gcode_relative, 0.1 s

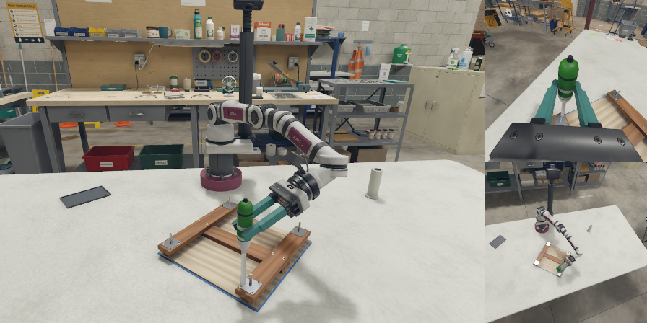R 608 6 944, 31 -86 -40, -94 -34 0, 31. Camera 1093 -66 1278, -92 13 -36, 13 99 2

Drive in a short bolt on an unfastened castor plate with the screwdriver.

G91 G1 X0.1 Y-0.1 Z-1.6 A0.0 B0.0 C0.0 S0.2
